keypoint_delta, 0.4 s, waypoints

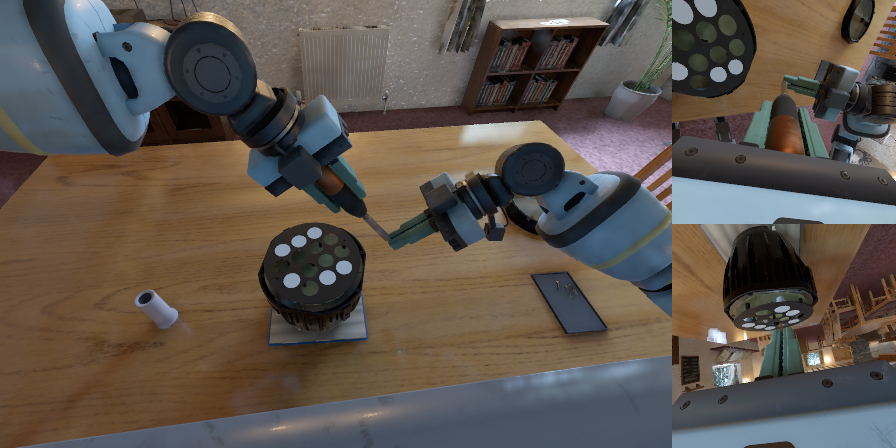R 101 378 294, -77 63 -10, 12 0 -99, 2. L 12 267 283, 57 82 7, 81 -57 10, 31. Base. Camera 628, 0 75 66, 100 0 0

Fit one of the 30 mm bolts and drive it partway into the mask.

R499500502500500494499500503 L500500500475518497524483503 B500500500
